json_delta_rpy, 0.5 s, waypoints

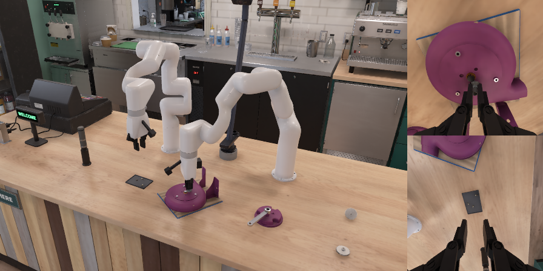R 454 -263 234, 0 0 -100, 96 -26 0, 28. L 443 -17 83, 0 -1 -100, -74 -68 0, 8. Camera 1584 590 962, -81 -38 -44, -43 90 0

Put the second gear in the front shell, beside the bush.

{"right": {"position": {"x": 0.1, "y": 0.0, "z": 0.0}}, "left": {"position": {"x": 2.5, "y": -1.6, "z": -1.0}, "rotation": {"roll": 0.0, "pitch": 0.0, "yaw": 1.8}, "grip": 0.00}}
